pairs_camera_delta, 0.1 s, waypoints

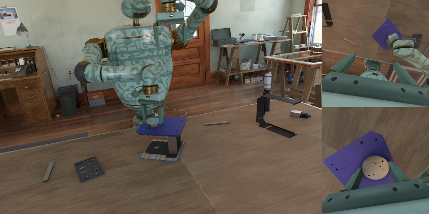R -34 53 996, 7 95 29, -85 -10 52, 73. L 44 -271 957, 9 94 34, -96 17 -23, 110. Base. Camera 537, -9 -94 -34

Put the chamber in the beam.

R: position x=+0 y=+2 z=+0 rotation rx=-1.0 ry=-0.2 rz=+0.7 grip=-10 | L: position x=+0 y=+0 z=+0 | base forward=+0 left=+1 turn_left=+0.0
